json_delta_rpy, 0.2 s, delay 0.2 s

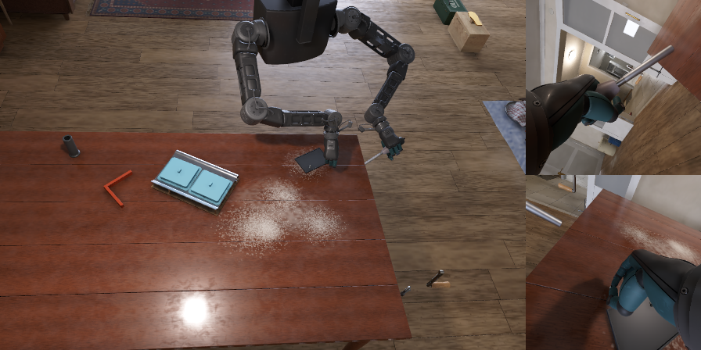R 504 43 31, 4 22 -97, 87 -49 -8, 0, tips 18 37 106, 19 53 108, 6 44 66, -10 42 59. L 617 278 120, 58 38 -72, -82 28 -50, 0, tips 36 -61 104, 20 -34 73, 5 -33 72, -9 -30 66. Base. Camera 1385 -773 1419, -53 28 -80, 36 93 8

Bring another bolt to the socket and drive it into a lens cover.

{"right": {"position": {"x": 33.9, "y": -1.2, "z": -10.1}, "rotation": {"roll": 0.9, "pitch": -3.2, "yaw": 11.1}}}
